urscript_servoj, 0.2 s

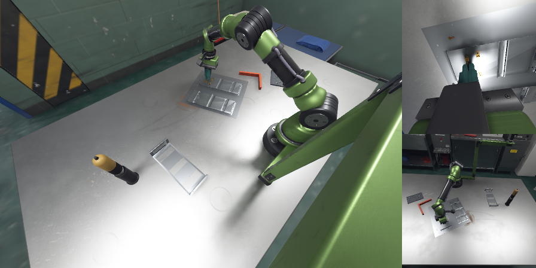R joints -17 56 -38 73 15 74 18, 530 -39 31, 0 0 -100, -89 -45 0, 3. Camera 31 455 531, 39 -35 -85, -66 -75 0
servoj([-0.3021, 0.9810, -0.6707, 1.2685, 0.2632, 1.2938, 0.3124])
rq_move(247)

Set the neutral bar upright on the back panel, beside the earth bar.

servoj([-0.3024, 0.9881, -0.6701, 1.2659, 0.2636, 1.2910, 0.3156])
rq_move(254)
